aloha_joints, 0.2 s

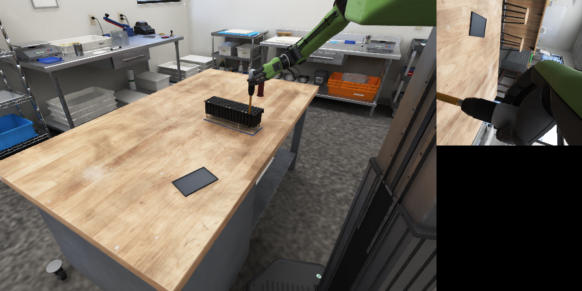R joints -37 61 57 59 -23, 306 -568 270, 85 -24 -47, 27 96 0, 26, tips 14 25 124, 24 66 125, 6 64 125, -11 43 56. Torso joints 941. Base. Camera 277 502 606, 14 -83 -54, -99 -16 0
[-0.649, 1.068, 0.988, 1.038, -0.405, 0.27, 0.014, 0.025, 0.124, 0.024, 0.066, 0.125, 0.006, 0.064, 0.125, -0.011, 0.043, 0.056, 0.941, 0.000, 0.000, 0.000]

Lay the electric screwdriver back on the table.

[-0.650, 1.065, 0.987, 1.033, -0.404, 0.12, 0.022, 0.060, 0.111, 0.021, 0.048, 0.118, 0.005, 0.050, 0.119, -0.011, 0.043, 0.056, 0.943, 0.000, 0.000, 0.000]
